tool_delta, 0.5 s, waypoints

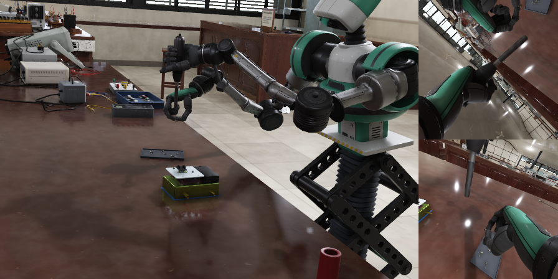R -85 410 1715, -11 91 -39, -94 -22 -25, 0, tips 18 40 106, 19 53 108, 7 44 67, -10 42 60, -22 40 54. L -140 209 1619, -95 10 -28, 26 -22 -94, 0, tips 36 -63 103, 20 -36 70, 6 -35 70, -9 -30 67, -21 -28 66. Base. Camera 540, 2 26 97, 100 -8 0

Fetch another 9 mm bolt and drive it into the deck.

R517506494480528512500t501502499i501497499m500500500r500500499l500500500 L499500500500501500500t499497499i501492486m500490485r499490483l498488482
